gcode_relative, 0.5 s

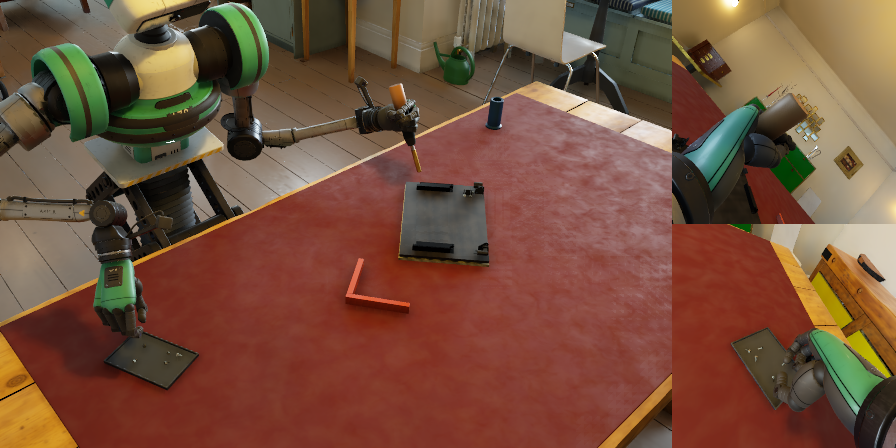R 456 -306 812, 12 13 -98, 78 -63 1, 6, tips 17 32 107, 18 62 108, 6 43 74, -10 41 66, -21 39 60. L 390 441 985, 66 -70 28, -62 -71 -32, 0, tips 14 -48 121, 23 -43 123, 5 -46 123, -9 -34 65, -21 -36 66. Base. Camera 1409 -653 1720, -62 54 -58, 66 75 0

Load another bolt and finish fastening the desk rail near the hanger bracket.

T1 G91 G1 X-5.2 Y-2.4 Z-11.7 A2.7 B-0.6 C-14.2 S5.6
